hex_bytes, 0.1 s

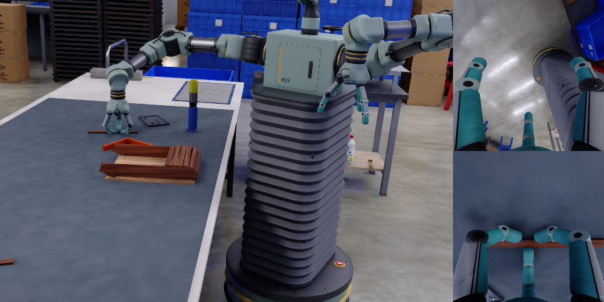R -411 653 2028, 0 100 0, -93 0 37, 24, tips 0 -21 132, 17 9 132, -17 10 132. L 384 382 1498, 0 100 0, -99 0 14, 142, tips 0 82 146, 71 -41 147, -71 -41 147. Base. Camera 652, 2 33 94, 100 -5 0

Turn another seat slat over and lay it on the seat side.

800800800800800800F2180081D7FA7EA7F17FC8127F67FF7FF8047FF800800800000800800800800800800800800800800800800
